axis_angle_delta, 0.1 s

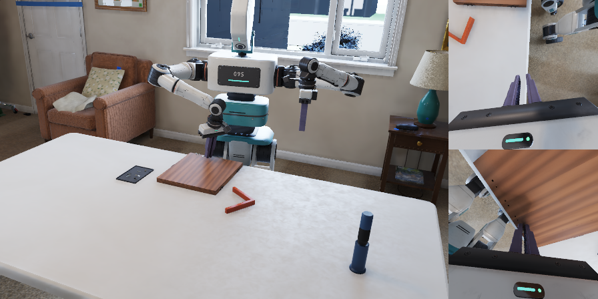R 329 -95 37, -20 -19 -96, 70 -71 0, 6. L 389 320 235, 0 0 -100, -100 0 0, 16. Base. Camera 2025 326 767, -91 -19 -37, -21 98 3

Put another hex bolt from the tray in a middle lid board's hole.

right position: -0.1 0.0 -0.3; rotation: -0.71 0.70 0.02 1.2; gripper: 0.0
left position: 0.0 0.0 0.0
base: 0.0 0.0 0.0
